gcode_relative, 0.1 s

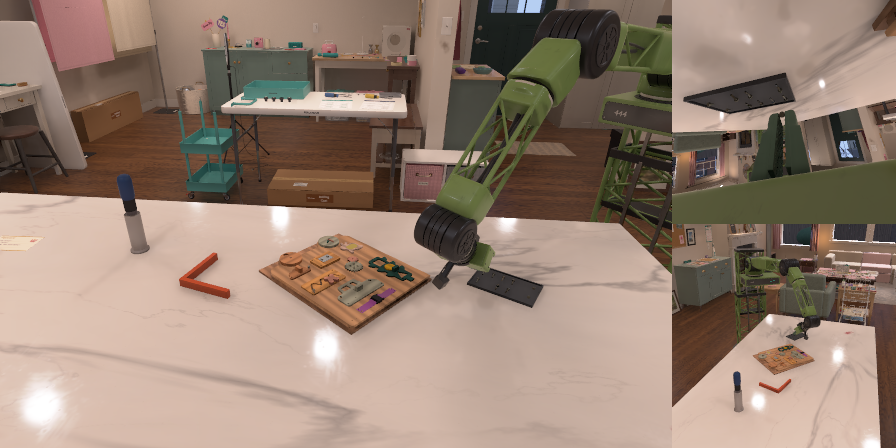R 909 43 50, -73 -19 -66, 30 -95 -6, 6. Base. Camera 1653 574 593, -49 -74 -45, -83 55 0

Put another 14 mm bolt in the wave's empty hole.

G91 G1 X18.0 Y-13.2 Z0.9 A3.4 B-4.8 C-1.1 S0.3
